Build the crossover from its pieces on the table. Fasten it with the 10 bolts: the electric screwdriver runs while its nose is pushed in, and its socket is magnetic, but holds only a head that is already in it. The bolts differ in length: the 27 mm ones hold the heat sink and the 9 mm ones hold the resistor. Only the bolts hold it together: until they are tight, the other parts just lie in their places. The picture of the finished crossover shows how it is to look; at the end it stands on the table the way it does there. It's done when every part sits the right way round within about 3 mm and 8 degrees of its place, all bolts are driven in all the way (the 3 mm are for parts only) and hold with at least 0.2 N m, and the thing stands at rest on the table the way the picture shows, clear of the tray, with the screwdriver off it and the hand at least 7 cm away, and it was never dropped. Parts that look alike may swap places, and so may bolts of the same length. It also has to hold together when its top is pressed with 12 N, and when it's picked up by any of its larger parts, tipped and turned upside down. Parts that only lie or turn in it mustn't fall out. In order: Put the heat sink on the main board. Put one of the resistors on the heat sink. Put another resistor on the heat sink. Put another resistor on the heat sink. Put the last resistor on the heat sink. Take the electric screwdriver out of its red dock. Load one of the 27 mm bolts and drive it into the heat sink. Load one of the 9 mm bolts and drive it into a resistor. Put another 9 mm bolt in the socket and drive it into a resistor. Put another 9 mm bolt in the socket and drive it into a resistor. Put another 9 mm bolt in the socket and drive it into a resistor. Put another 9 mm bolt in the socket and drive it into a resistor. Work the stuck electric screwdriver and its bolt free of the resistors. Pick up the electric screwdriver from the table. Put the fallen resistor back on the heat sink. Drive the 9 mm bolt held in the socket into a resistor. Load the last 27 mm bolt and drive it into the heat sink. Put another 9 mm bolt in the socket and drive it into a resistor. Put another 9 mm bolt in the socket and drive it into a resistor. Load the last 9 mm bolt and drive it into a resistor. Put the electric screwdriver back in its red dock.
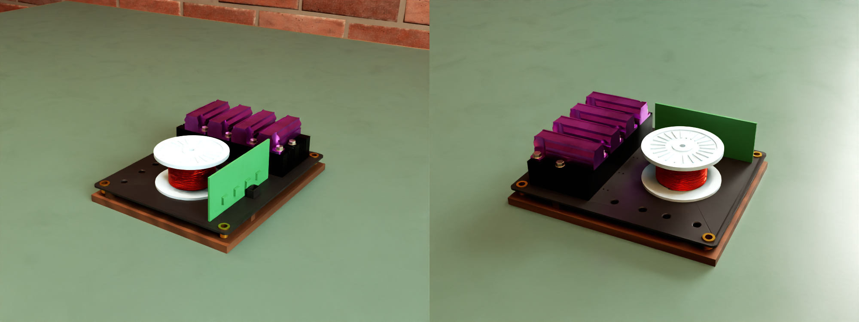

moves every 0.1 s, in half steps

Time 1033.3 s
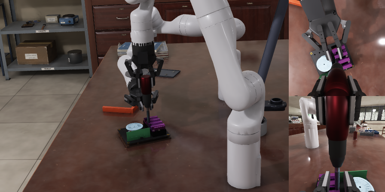C522 R490667648521518404402500479024e500620791 L491642641500600505600500494037e527523579

hold
hold
hold
hold
hold
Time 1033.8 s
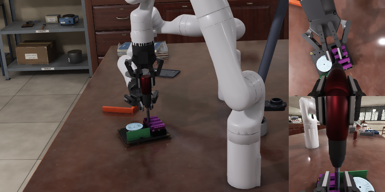C522 R490667648521518404402500479024e500620791 L491642641500600505600500494037e527523579

hold
hold
hold
hold
hold
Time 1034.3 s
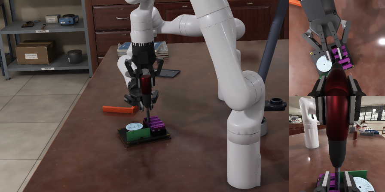C522 R490667648521518404402500479024e500620791 L491642641500600505600500494037e527523579

hold
hold
hold
hold
hold
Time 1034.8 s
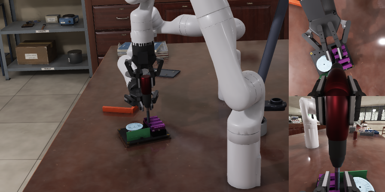C522 R490667648521518404402500479024e500620791 L491642641500600505600500494037e527523579

hold
hold
hold
hold
hold
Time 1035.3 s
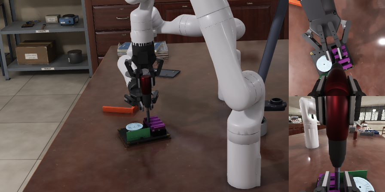C522 R490667648521518404402500479024e500620791 L491642641500600505600500494037e527523579

hold
hold
hold
hold
hold
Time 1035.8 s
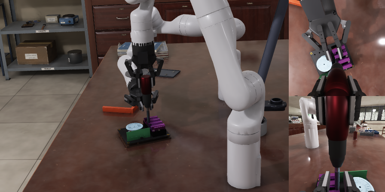C522 R490667648521518404402500479024e500620791 L491642641500600505600500494037e527523579

hold
hold
hold
hold
hold
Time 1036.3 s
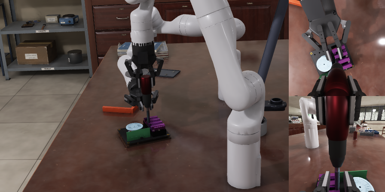C522 R490667648521518404402500479024e500620791 L491642641500600505600500494037e527523579

hold
hold
hold
hold
hold
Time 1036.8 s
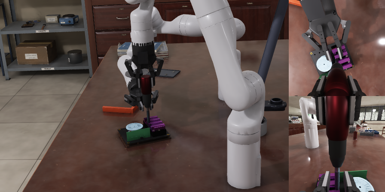C522 R490667648521518404402500479024e500620791 L491642641500600505600500494037e527523579

hold
hold
hold
hold
hold
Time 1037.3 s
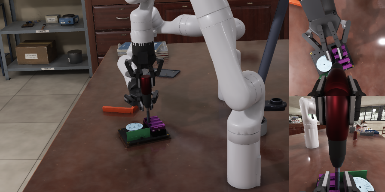C522 R490667648521518404402500479024e500620791 L491642641500600505600500494037e527523579

hold
hold
hold
hold
hold
